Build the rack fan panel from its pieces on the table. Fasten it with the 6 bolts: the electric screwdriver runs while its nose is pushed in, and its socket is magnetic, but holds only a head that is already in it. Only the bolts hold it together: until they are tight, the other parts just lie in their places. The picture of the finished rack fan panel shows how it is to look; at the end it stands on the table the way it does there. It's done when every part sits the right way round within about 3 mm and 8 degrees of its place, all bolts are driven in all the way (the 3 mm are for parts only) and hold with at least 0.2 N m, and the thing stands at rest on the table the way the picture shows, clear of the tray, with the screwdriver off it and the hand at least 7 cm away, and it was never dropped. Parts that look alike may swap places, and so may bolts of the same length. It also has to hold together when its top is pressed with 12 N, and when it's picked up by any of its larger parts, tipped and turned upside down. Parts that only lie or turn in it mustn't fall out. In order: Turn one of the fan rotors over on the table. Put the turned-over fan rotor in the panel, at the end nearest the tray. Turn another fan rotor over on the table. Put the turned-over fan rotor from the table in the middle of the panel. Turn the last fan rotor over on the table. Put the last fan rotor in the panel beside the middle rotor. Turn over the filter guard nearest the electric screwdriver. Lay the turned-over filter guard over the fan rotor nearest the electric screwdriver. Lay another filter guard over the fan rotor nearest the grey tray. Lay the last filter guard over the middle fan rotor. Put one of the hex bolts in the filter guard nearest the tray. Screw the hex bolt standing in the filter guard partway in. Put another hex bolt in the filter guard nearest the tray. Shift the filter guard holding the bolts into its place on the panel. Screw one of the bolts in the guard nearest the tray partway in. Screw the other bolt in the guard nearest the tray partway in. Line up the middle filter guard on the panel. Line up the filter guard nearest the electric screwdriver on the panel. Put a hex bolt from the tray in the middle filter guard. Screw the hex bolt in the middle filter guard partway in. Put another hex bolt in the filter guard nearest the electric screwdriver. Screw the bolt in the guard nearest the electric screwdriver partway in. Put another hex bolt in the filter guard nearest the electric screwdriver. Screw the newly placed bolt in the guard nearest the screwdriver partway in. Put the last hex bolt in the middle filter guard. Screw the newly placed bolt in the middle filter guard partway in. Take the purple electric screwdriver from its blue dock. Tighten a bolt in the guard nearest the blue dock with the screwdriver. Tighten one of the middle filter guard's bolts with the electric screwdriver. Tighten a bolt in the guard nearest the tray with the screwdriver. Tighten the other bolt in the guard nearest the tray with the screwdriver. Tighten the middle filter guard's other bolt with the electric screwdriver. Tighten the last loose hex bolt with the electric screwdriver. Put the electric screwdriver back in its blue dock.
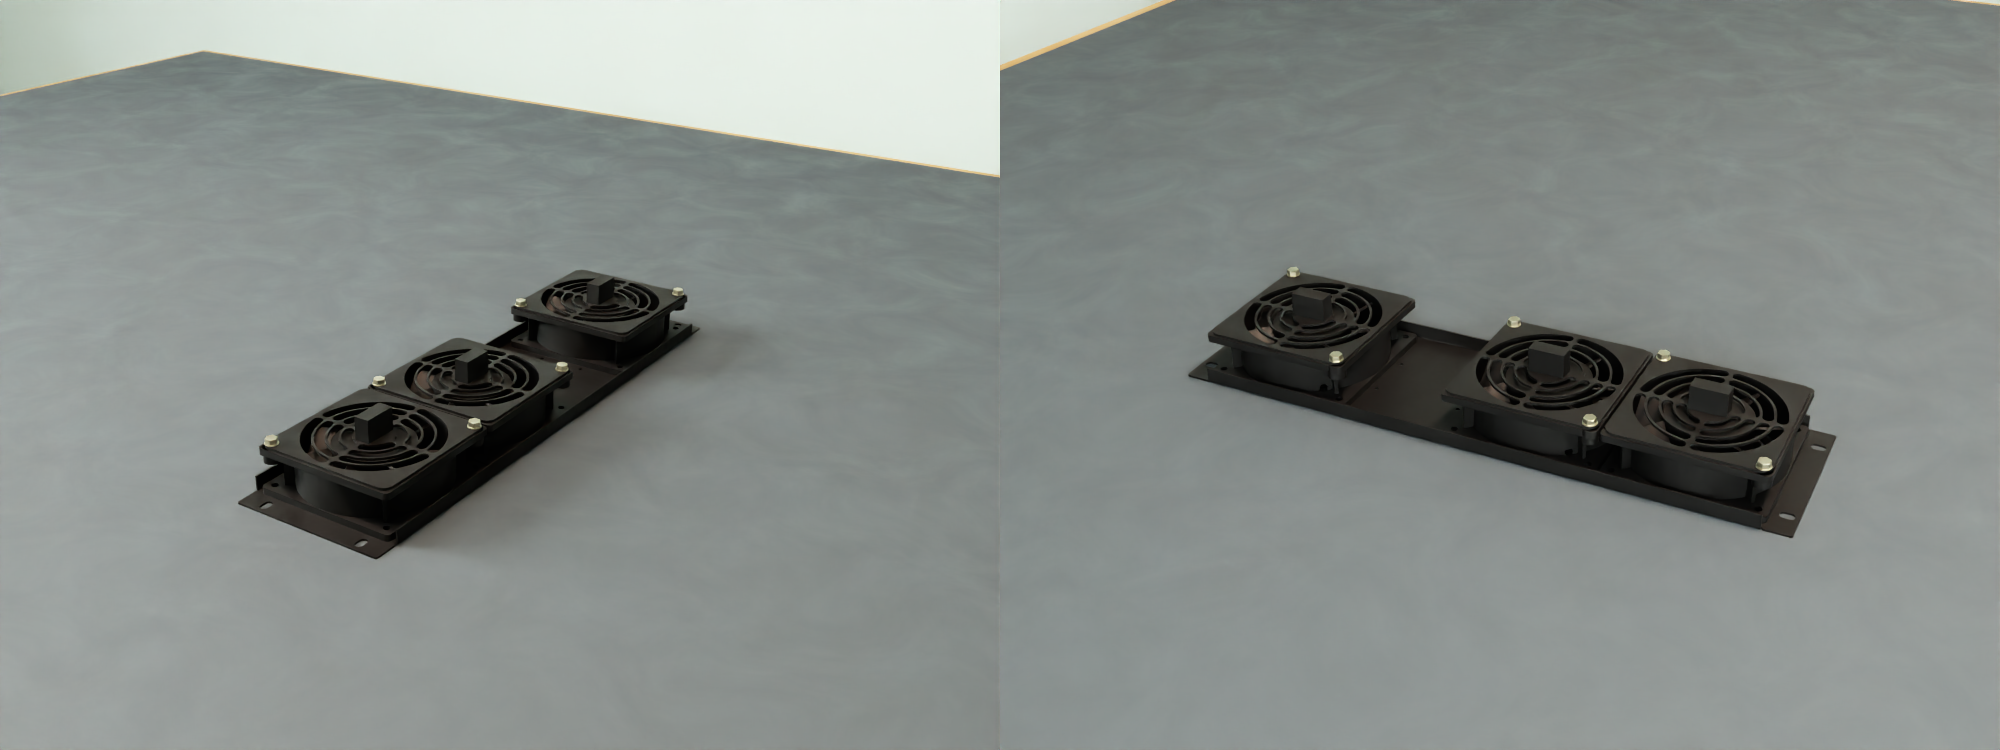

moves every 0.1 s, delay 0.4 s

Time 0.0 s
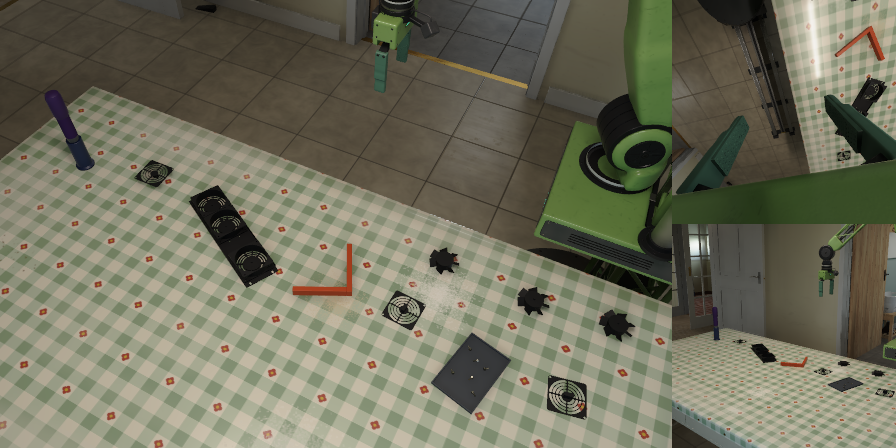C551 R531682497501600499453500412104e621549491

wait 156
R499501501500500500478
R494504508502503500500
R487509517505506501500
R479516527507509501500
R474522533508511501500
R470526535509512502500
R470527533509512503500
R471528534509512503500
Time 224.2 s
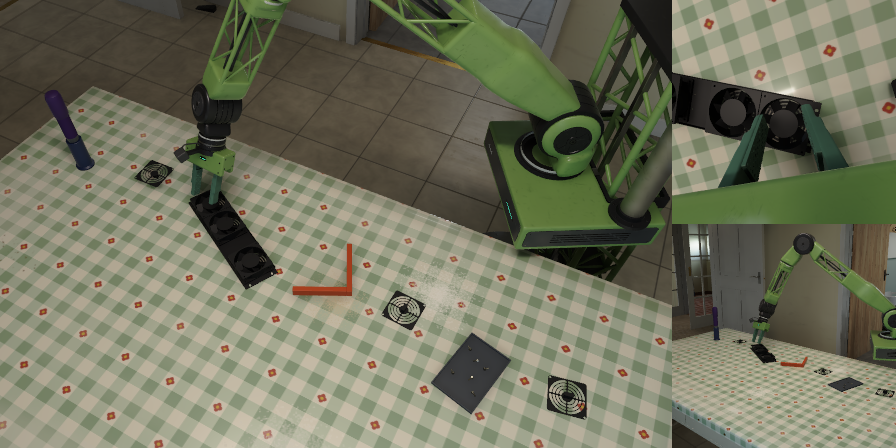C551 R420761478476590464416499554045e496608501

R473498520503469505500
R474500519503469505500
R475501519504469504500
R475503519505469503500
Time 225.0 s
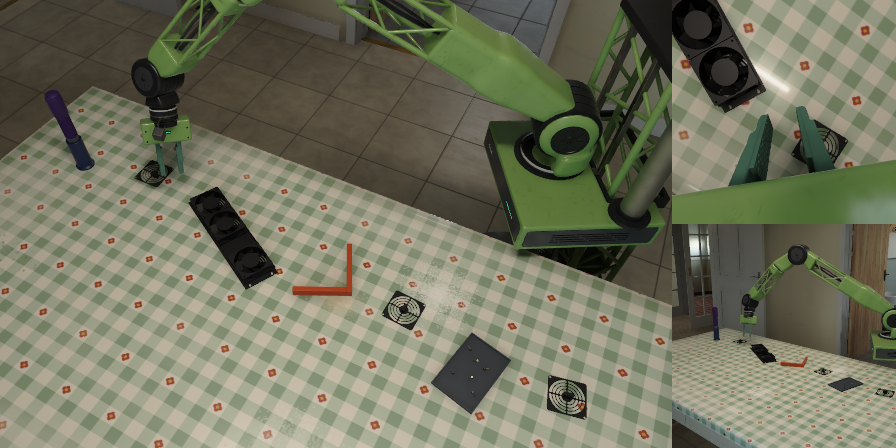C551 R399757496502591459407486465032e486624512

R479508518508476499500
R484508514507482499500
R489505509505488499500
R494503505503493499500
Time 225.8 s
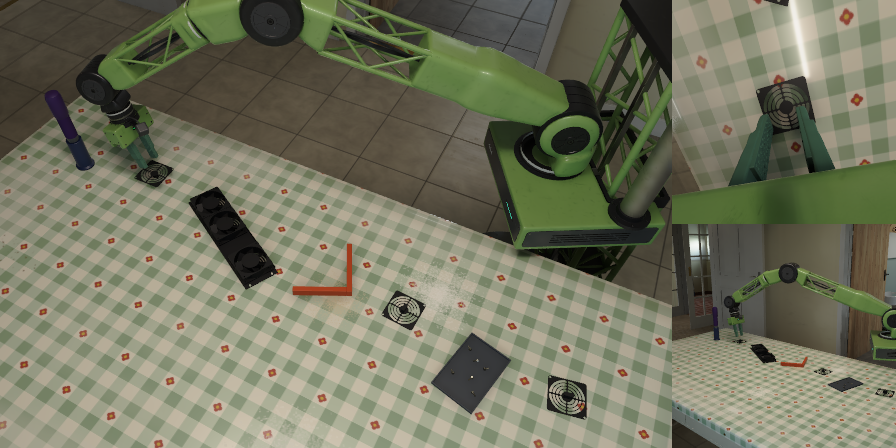C551 R383762511524596486453499412032e471651511

hold
hold
hold
hold
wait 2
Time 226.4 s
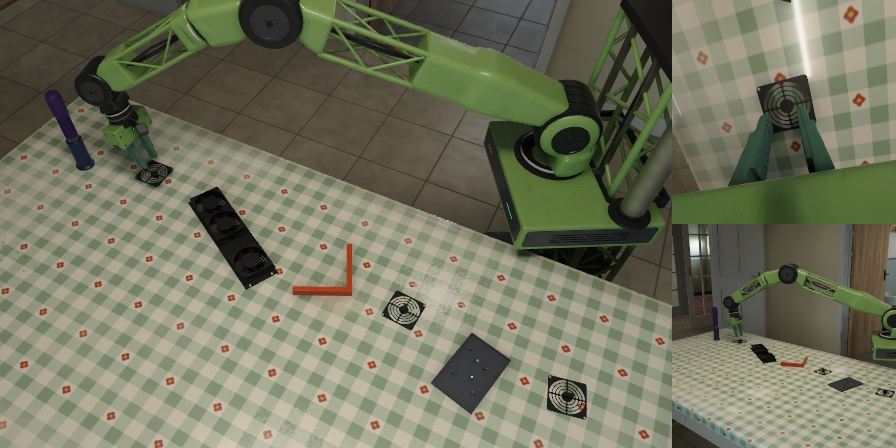C551 R382762511524596487454500411032e471653510

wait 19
R502504497
R505510494500499500500
R506513494
R504513497
R502511498
R501510499
R501506499
hold
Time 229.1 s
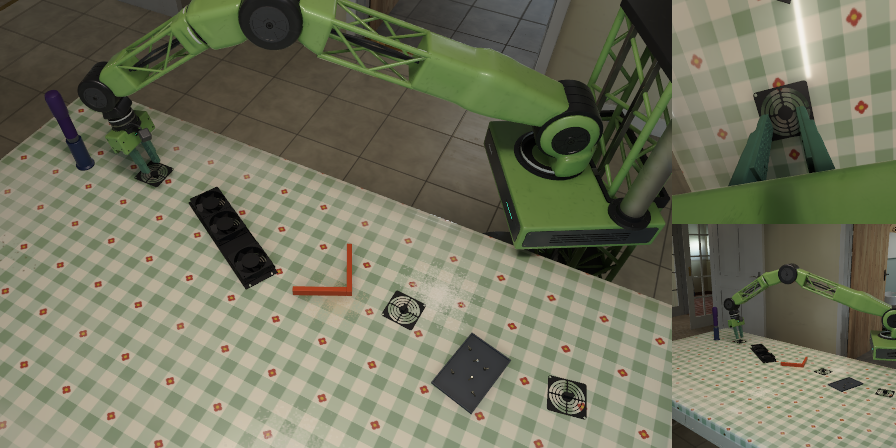C551 R384766509525596487455500411032e471653509

R500501500
R500500500500500500468
hold
R500500500
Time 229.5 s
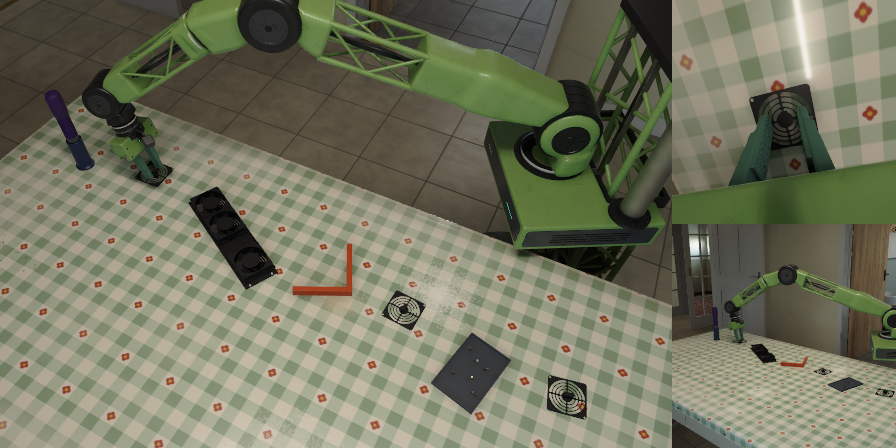C551 R385770509525596487454500411032e470654509

hold
hold
hold
hold
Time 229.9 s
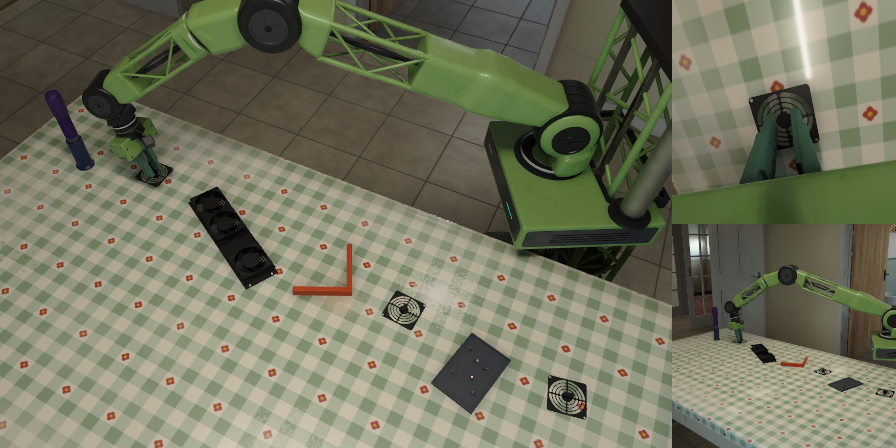C551 R385770509525596487454500411011e470654509

hold
hold
hold
hold
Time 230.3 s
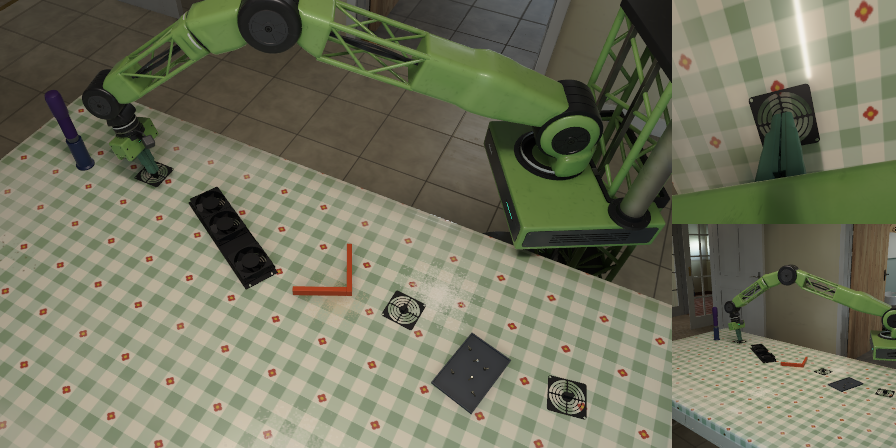C551 R385770509525596487454500411000e470654509

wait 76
R500496500
R500487500
R501482500497495502500
R500482501493488506500
R500485502489481509500
R500488502486475512500
R500491502486472514540
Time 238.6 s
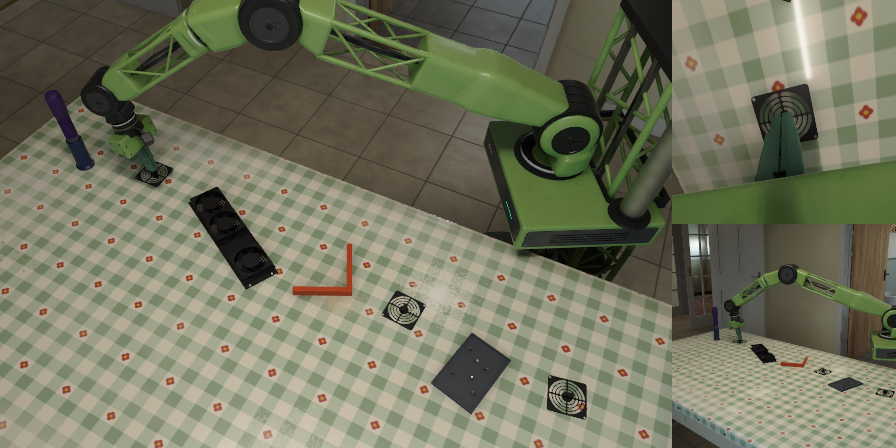C551 R385766509524596487455499411000e471653509

R499493502487472515540
R499495501489473516540
R500496502491474517540
R501498501492475517540
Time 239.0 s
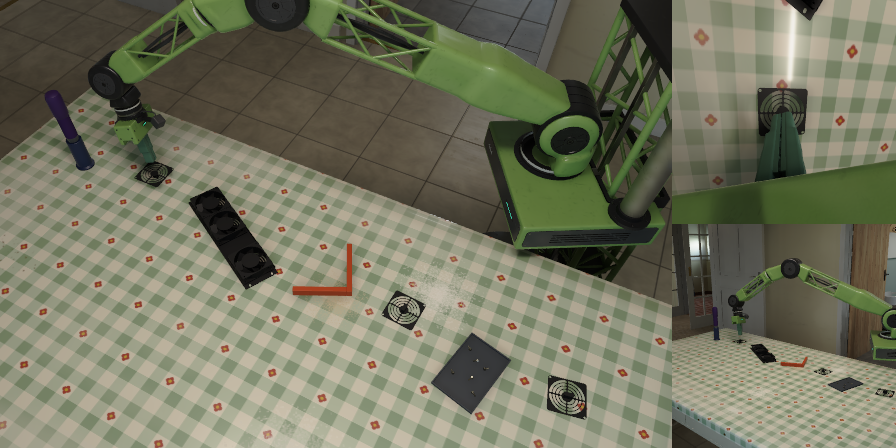C551 R385761510515596477486479403000e474644513

R500499501494475518540
R499500502495475519529
R499501503497475519500
R499503503499476519500
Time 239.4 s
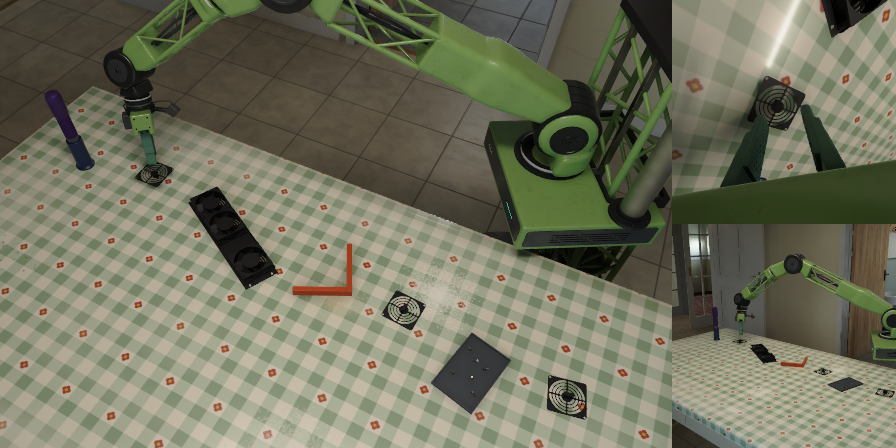C551 R384759511503594466531467411049e478638518

R499504502500478519500
R499505502501480517500
R500505502502485513500
R500503501502490509500
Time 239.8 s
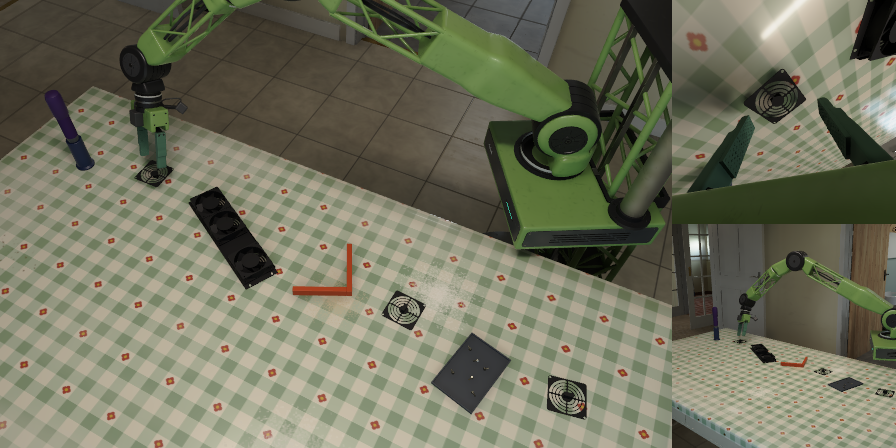C551 R384760512491591460569476431086e481633521

R500501501501494505500
hold
hold
hold
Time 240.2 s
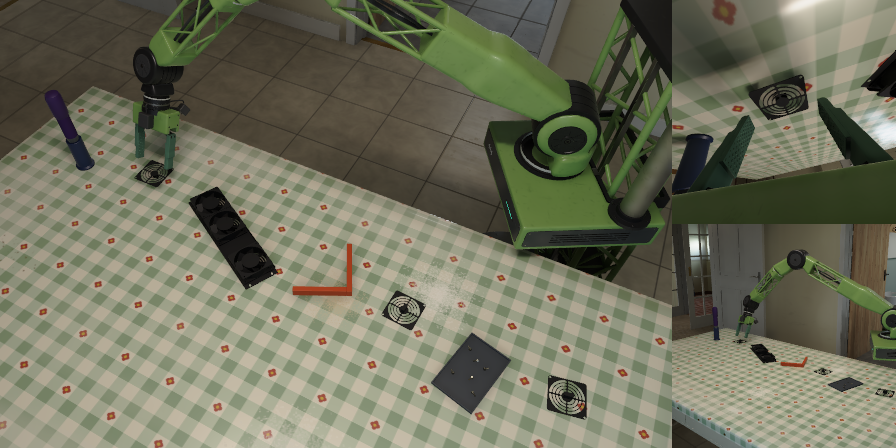C551 R383762513482589458587495452086e482631523

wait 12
R501503500495500502500
R501506501489500505500
R501509503485500507500
R501509502484500508500
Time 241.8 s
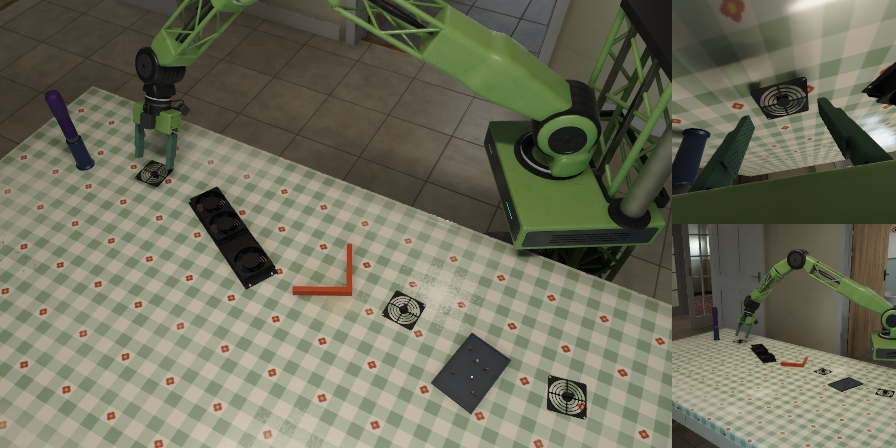C551 R383762513481589458589498455086e483631524

R501510502487501506500
R500510502492501504500
R500509500496500503500
R500508500
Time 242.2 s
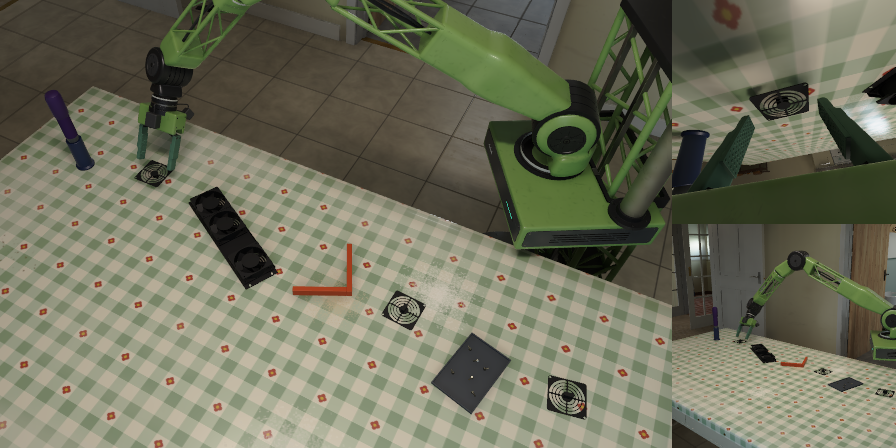C551 R384764513476581447589498455086e482634529

R500507500
hold
hold
R501500500500500500460
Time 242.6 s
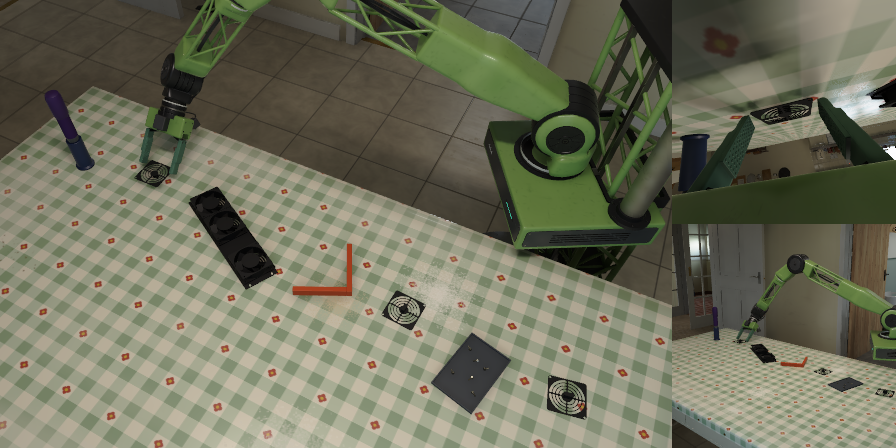C551 R384769514470572437589498455086e480639534

R501500500500500500460
R500500500500500500460
R500500500500500500490
R500500500500500500490
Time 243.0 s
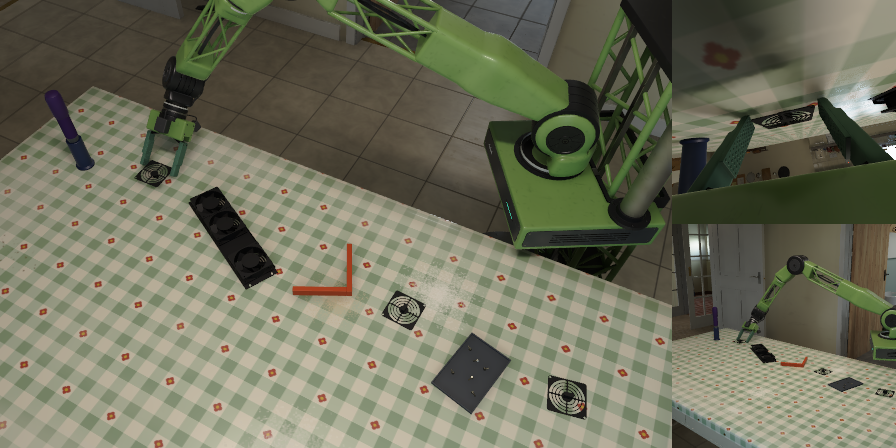C551 R384770514469571437589498455086e480640534

R500500500500500500490
hold
R500500500
hold
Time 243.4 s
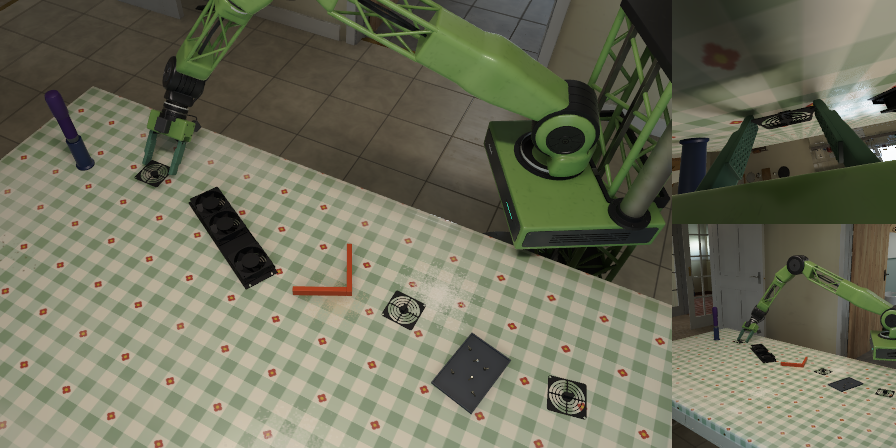C551 R384770514469571437589498455074e480640534

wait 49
R500498500502500499500
R501494501507500496500
R501490500512500494500
R501492500517500492500
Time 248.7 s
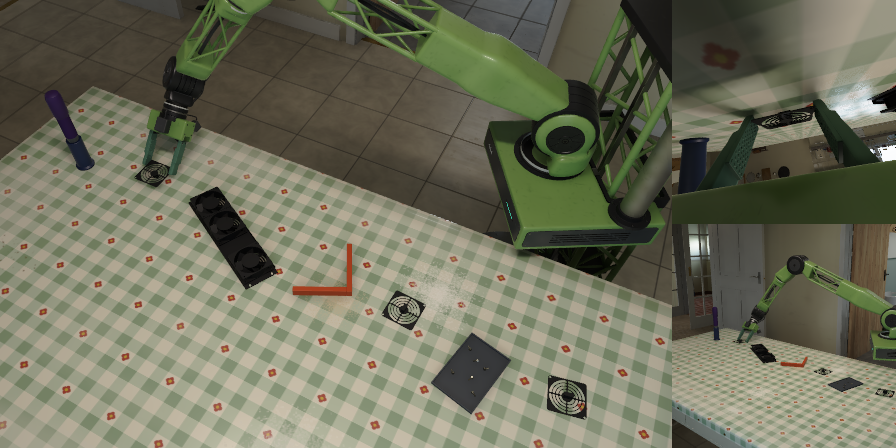C551 R384770514469571437589498455074e480640534

R500495501520500491500
R500496501521500490500
R500494501520500490500
R499492502520500490500
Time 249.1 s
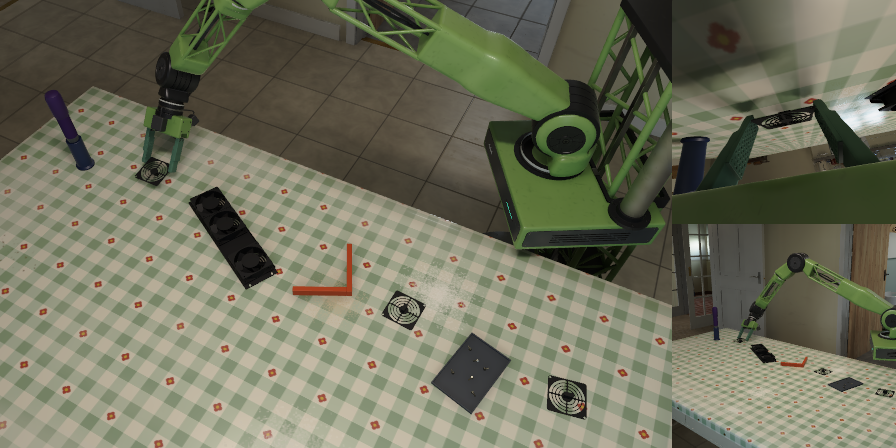C551 R384768514473578443589498455074e481637531

R500492502521500490500
R501492502523500490500
R501492501524500489500
R500492501526500488500
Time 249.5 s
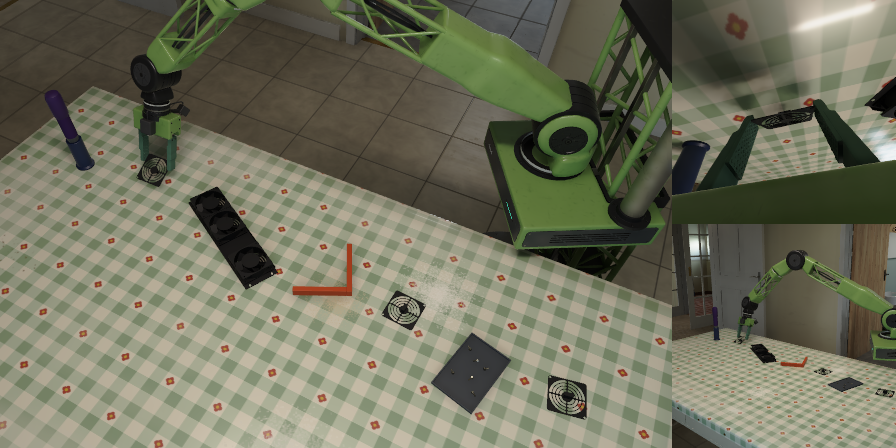C551 R385765514488595471589498454074e482632521

R500492502529500487500
R501491502532500485500
R501493502533500484500
R501495502533500485500
